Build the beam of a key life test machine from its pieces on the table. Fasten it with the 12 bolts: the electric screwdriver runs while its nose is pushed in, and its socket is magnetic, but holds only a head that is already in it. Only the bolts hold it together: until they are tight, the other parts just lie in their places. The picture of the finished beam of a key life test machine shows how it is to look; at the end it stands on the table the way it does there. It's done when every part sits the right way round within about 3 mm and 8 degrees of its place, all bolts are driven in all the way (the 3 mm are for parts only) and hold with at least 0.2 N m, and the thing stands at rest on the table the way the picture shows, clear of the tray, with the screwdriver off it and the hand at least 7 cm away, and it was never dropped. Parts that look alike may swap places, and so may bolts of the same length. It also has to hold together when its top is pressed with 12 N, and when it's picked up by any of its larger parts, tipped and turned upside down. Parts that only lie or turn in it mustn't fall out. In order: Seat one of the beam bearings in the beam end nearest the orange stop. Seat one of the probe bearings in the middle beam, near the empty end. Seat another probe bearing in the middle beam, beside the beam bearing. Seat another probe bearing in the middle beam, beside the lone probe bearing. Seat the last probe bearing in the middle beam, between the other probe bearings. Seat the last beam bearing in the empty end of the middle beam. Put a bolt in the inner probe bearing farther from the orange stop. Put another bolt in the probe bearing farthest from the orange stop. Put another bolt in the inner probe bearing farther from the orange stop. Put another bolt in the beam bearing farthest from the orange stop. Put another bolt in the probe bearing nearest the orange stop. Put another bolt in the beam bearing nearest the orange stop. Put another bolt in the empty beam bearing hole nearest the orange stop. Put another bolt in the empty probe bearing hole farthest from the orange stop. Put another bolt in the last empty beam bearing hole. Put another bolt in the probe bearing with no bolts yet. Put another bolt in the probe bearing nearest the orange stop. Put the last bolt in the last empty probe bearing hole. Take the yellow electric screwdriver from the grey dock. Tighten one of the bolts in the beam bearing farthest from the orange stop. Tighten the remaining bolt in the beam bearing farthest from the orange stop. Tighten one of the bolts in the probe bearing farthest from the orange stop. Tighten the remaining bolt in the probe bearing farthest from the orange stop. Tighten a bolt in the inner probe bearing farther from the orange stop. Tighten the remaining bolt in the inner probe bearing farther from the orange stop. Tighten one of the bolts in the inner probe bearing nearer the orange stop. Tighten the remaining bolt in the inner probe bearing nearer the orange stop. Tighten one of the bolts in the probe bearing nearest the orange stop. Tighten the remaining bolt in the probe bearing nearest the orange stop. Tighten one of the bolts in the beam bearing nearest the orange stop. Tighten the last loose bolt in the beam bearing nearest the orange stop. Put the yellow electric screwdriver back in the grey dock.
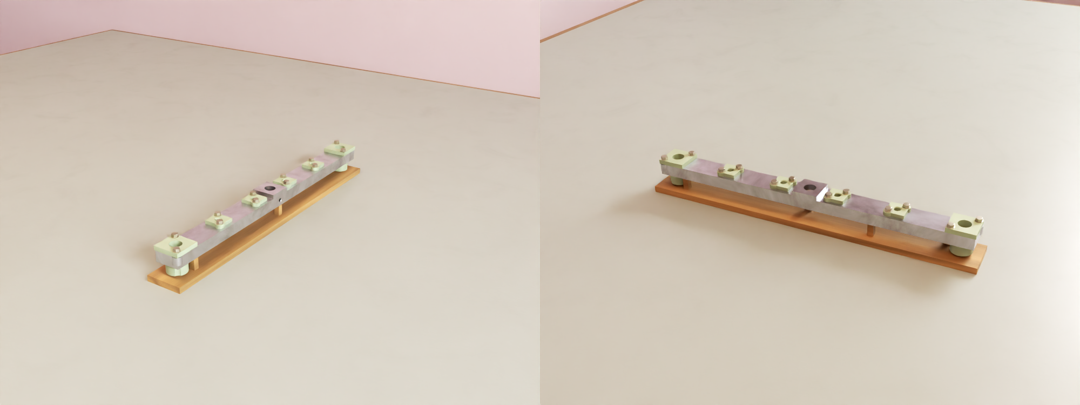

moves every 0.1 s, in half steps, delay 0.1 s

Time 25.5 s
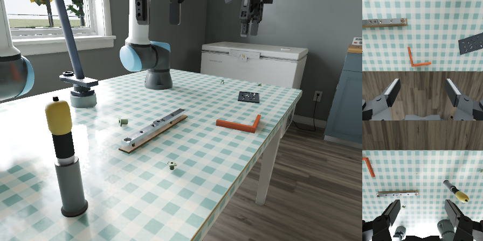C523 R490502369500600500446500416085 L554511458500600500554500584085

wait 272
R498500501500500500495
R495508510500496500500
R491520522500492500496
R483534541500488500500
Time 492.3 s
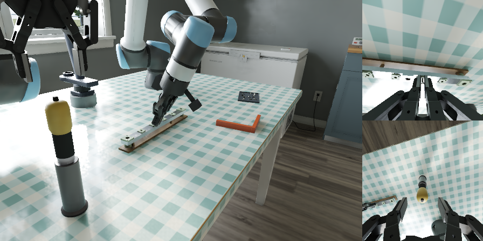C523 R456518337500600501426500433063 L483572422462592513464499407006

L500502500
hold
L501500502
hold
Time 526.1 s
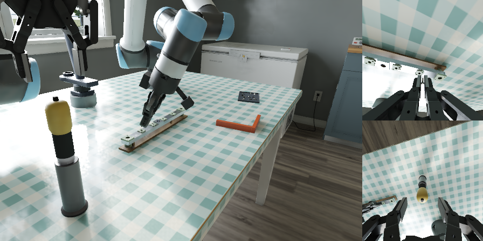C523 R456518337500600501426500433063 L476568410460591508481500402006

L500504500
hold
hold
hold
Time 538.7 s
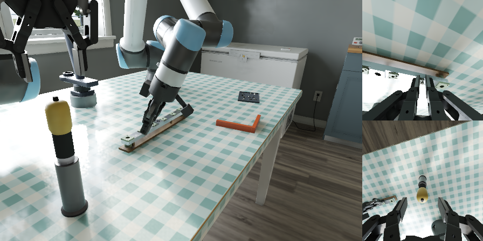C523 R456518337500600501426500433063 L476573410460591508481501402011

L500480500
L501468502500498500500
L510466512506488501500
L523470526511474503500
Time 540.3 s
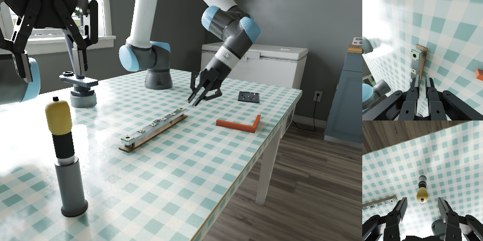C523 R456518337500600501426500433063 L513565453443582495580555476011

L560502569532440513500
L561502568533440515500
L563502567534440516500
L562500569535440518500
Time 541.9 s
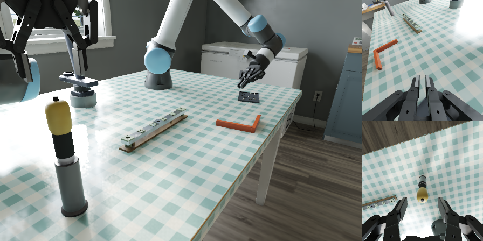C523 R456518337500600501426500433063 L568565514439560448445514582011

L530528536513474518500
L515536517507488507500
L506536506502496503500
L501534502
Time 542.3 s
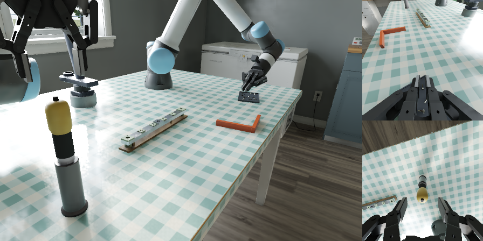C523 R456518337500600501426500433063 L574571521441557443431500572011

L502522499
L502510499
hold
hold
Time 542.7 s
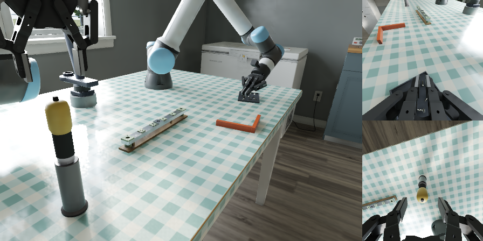C523 R456518337500600501426500433063 L575575521441557443431500572011

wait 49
L500502500
L500506500
L501510502
L501512502
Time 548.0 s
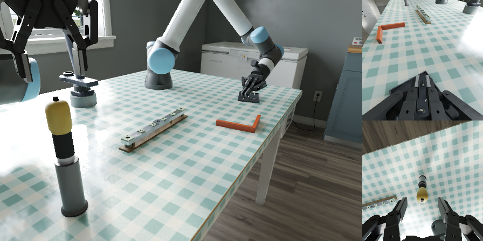C523 R456518337500600501426500433063 L575576521441557443431500572011

L501512502
L500510500
L500506500
L500506500
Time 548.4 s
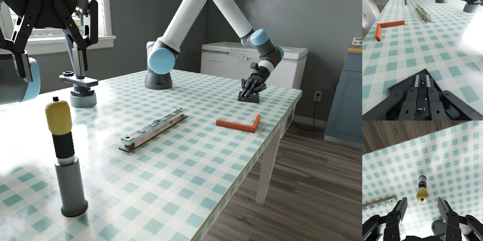C523 R456518337500600501426500433063 L575579521441557443431500572011

L500506500
L500508500
L499508498
L500500500
hold
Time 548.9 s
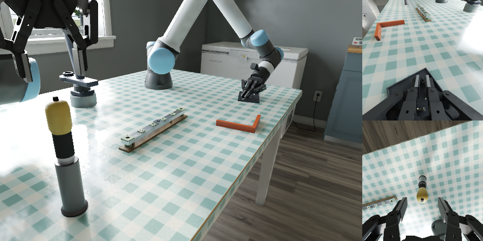C523 R456518337500600501426500433063 L575579521441557443431500572011

hold
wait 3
L499500498500500500494
L499500498500500500494
L500500500500500500489
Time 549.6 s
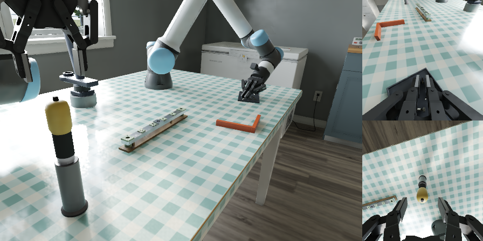C523 R456518337500600501426500433063 L575579521441557443431500572006

hold
L500498500
L500494500
L500490500
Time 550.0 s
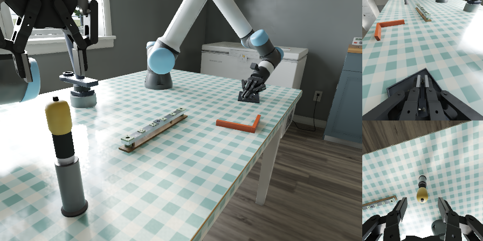C523 R456518337500600501426500433063 L575579521441557443431500572006

L500484500
L499484498
hold
hold
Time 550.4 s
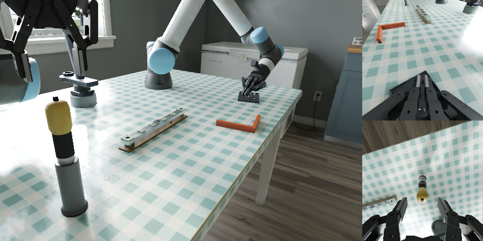C523 R456518337500600501426500433063 L575576521441558443431500572006

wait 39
L502496499
L501488497
L497478495
L490464492501500497500
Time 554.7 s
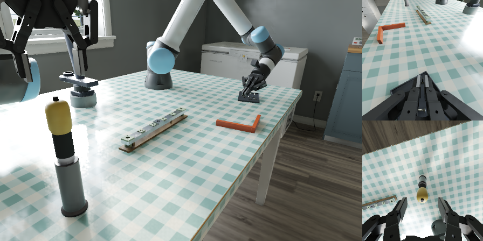C523 R456518337500600501426500433063 L575575521441557443431500572006

L480458484501504494500
L465464470501510487500
L448476455502516480500
L434488440505520473500
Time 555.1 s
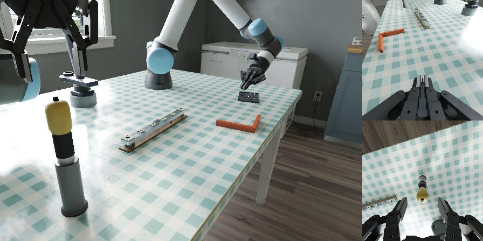C523 R456518337500600501426500433063 L570567516442561446433503574006

L426496431504522469500
L424496427503522467500
L425496429503522467500
L427498433505524466500
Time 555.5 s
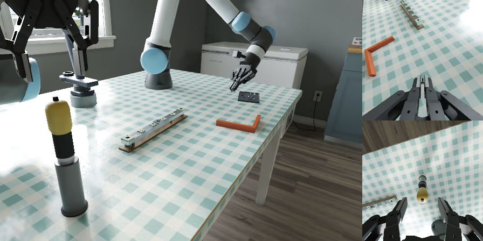C523 R456518337500600501426500433063 L554565502449574457449514585006

L428498434505524466500
L426496435503524467500
L426494438503524467500
L428492434503522467500
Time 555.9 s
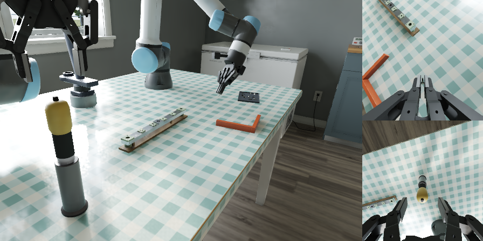C523 R456518337500600501426500433063 L538565487462587468470521593006

L429492429503524467500
L429494429501524468500
L429496429501524468500
L430496433501524468500
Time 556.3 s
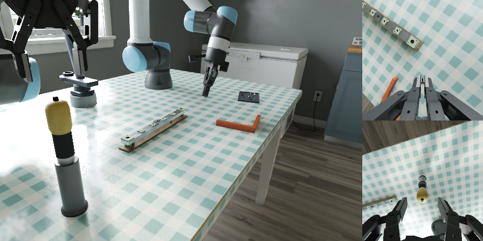C523 R456518337500600501426500433063 L522563471479595477494522597006

L429498436504524469500
L428498434504522469500
L427498433501524468500
L426496431501524468500
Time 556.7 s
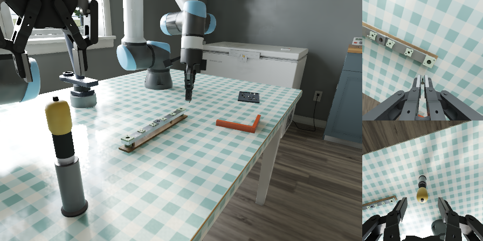C523 R456518337500600500426500433063 L506563456499598482516518597006

L425496429503524467500
L428494430503524467500
L431494432502524470500
L436498436502522473500
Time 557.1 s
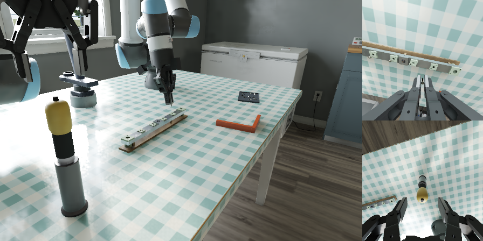C523 R456518337500600500426500433063 L489562441521596483538508592006

L445506447501518476500
L463518464501512483500
L481526481500508493500
L494532494
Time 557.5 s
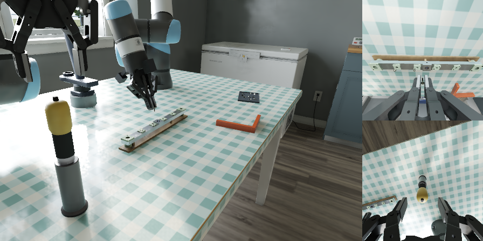C523 R456518337500600500426500433063 L478563430535592481550498587006

L500532500
L502522499500500500500
L500514500
hold
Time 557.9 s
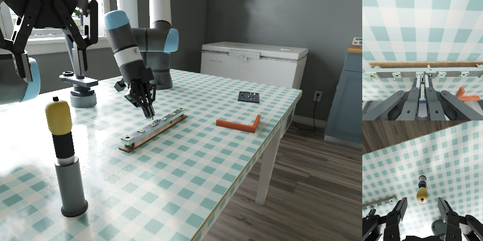C523 R456518337500600501426500433063 L477569429535591481552498586006

hold
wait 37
L502502499
L502504499
L500506500
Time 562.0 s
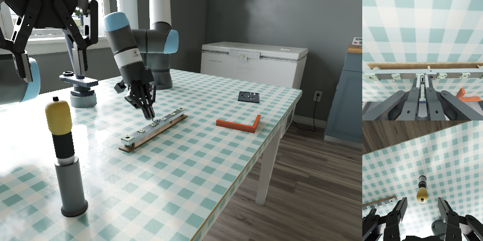C523 R456518337500600501426500433063 L477570429535591481552498586006

L500506500
hold
L502504499
hold
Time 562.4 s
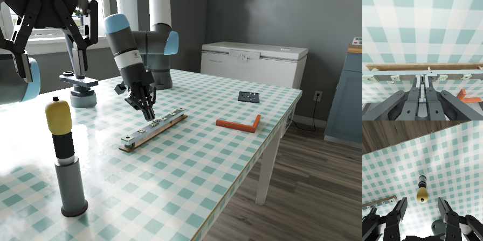C523 R456518337500600501426500433063 L477571428535591481552498586006

L500504500
L500504500
L498506501
L500500500
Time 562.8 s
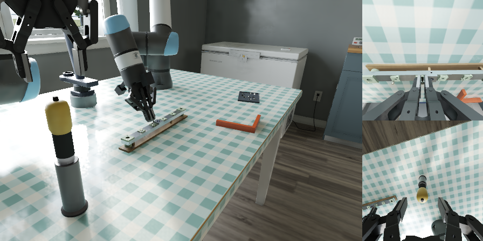C523 R456518337500600501426500433063 L477571428536591480551498586006

hold
hold
hold
hold
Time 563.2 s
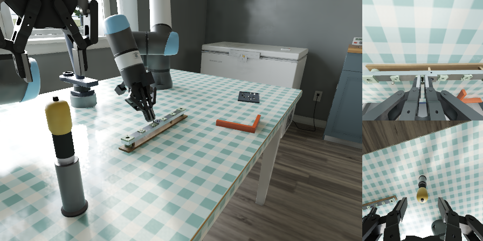C523 R456518337500600501426500433063 L477571428535591481552498586006

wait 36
L498500501
hold
L498498501
L497500499
L497504499
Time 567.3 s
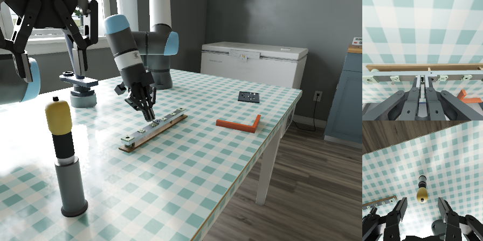C523 R456518337500600501426500433063 L477571429535591481551498586006

hold
L498506501
L500500500
hold
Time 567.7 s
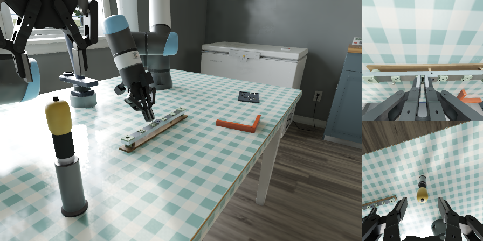C523 R456518337500600501426500433063 L477571428536591480551498586006

hold
hold
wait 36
L501500502
L503502501
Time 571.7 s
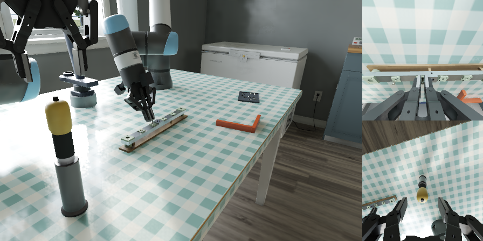C523 R456518337500600501426500433063 L477571428535591481552498586006

hold
hold
hold
hold
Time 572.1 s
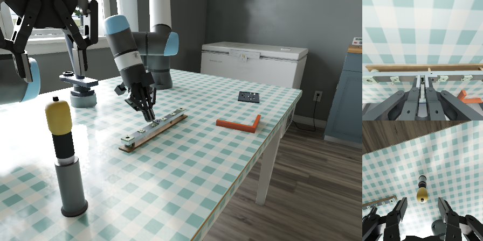C523 R456518337500600501426500433063 L477572428535591481552498586006

L499500498
hold
L502502499
hold
hold
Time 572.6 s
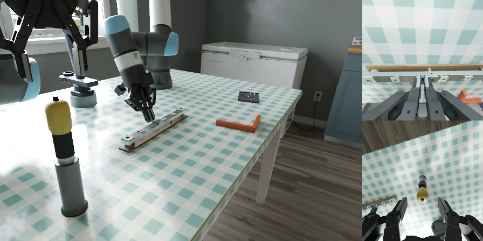C523 R456518337500600501426500433063 L477572428535592481551498586006

L500502500
L500504500
L500504500
L501504502
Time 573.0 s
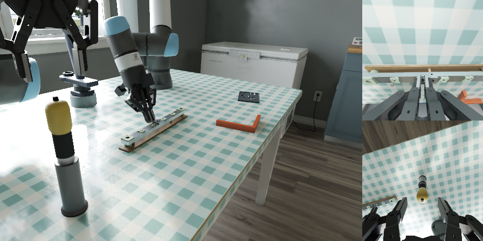C523 R456518337500600501426500433063 L477572428535591481552498586006

L498506501
L497506499
L497508499500500500500
L498510501
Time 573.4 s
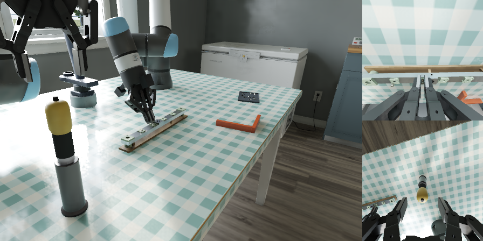C523 R456518337500600501426500433063 L477573428536591481551498586006

L500500500
hold
hold
hold
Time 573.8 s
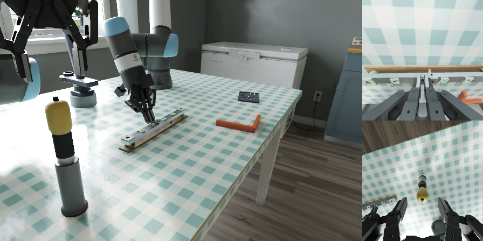C523 R456518337500600501426500433063 L477573428536591481551498586006

hold
hold
hold
hold
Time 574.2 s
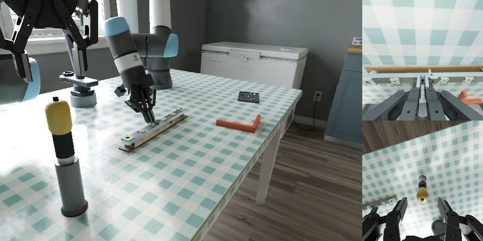C523 R456518337500600501426500433063 L477573428536591480551498586006

hold
hold
hold
hold
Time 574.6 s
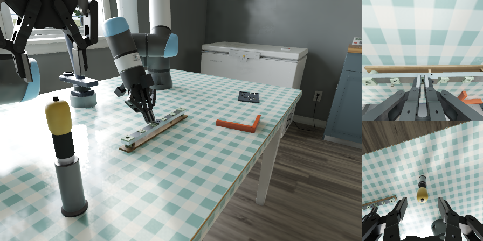C523 R456518337500600501426500433063 L477573428536591480551498586006

hold
hold
hold
hold
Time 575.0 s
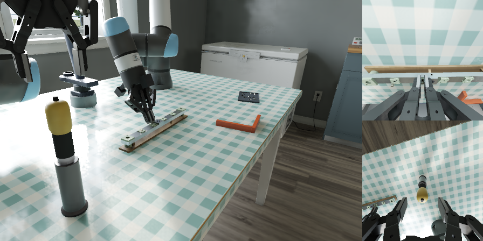C523 R456518337500600501426500433063 L477573428536591480551498586006

hold
hold
hold
hold
